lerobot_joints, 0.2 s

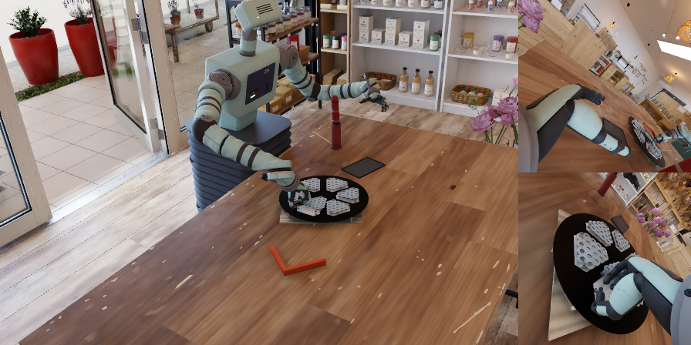R joints 65 75 -68 73 148 -71 -61, 537 -369 38, -1 -4 -100, 21 98 -4, 8, tips 14 25 91, 15 54 92, 6 36 62. L joints 8 40 16 101 134 -69 43, 476 295 155, 0 -100 -3, -100 0 10, 81, tips 13 10 103, 18 -88 105, 4 -90 106. Torso joints 185. Base. Camera 1387 -1623 1007, -55 68 -48, 80 60 -7
{"right_j1.pos": 64.5, "right_j2.pos": 75.1, "right_j3.pos": -68.2, "right_j4.pos": 73.4, "right_j5.pos": 147.8, "right_j6.pos": -71.5, "right_j7.pos": -61.0, "right_grip.pos": 10, "right_thumb_x.pos": 14.3, "right_thumb_y.pos": 24.6, "right_thumb_z.pos": 90.6, "right_index_x.pos": 14.6, "right_index_y.pos": 54.1, "right_index_z.pos": 91.6, "right_middle_x.pos": 5.5, "right_middle_y.pos": 36.4, "right_middle_z.pos": 62.3, "left_j1.pos": 8.4, "left_j2.pos": 39.7, "left_j3.pos": 16.3, "left_j4.pos": 100.7, "left_j5.pos": 134.4, "left_j6.pos": -69.2, "left_j7.pos": 43.3, "left_grip.pos": 100, "left_thumb_x.pos": 13.0, "left_thumb_y.pos": 10.2, "left_thumb_z.pos": 103.2, "left_index_x.pos": 18.0, "left_index_y.pos": -88.1, "left_index_z.pos": 104.6, "left_middle_x.pos": 3.7, "left_middle_y.pos": -89.7, "left_middle_z.pos": 105.5, "t1.pos": 185.2, "forward.pos": 0.0, "left.pos": 0.0, "turn_left.pos": 0.0}

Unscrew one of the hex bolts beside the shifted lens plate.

{"right_j1.pos": 64.3, "right_j2.pos": 80.0, "right_j3.pos": -71.9, "right_j4.pos": 81.7, "right_j5.pos": 140.9, "right_j6.pos": -54.6, "right_j7.pos": -49.2, "right_grip.pos": 10, "right_thumb_x.pos": 14.3, "right_thumb_y.pos": 24.7, "right_thumb_z.pos": 90.6, "right_index_x.pos": 14.8, "right_index_y.pos": 54.7, "right_index_z.pos": 91.3, "right_middle_x.pos": 5.5, "right_middle_y.pos": 36.5, "right_middle_z.pos": 61.7, "left_j1.pos": 8.4, "left_j2.pos": 39.4, "left_j3.pos": 16.3, "left_j4.pos": 100.5, "left_j5.pos": 134.3, "left_j6.pos": -69.2, "left_j7.pos": 43.0, "left_grip.pos": 100, "left_thumb_x.pos": 13.2, "left_thumb_y.pos": 9.6, "left_thumb_z.pos": 103.2, "left_index_x.pos": 18.0, "left_index_y.pos": -89.0, "left_index_z.pos": 104.3, "left_middle_x.pos": 3.8, "left_middle_y.pos": -89.9, "left_middle_z.pos": 105.5, "t1.pos": 186.8, "forward.pos": 0.2, "left.pos": 0.1, "turn_left.pos": 0.0}
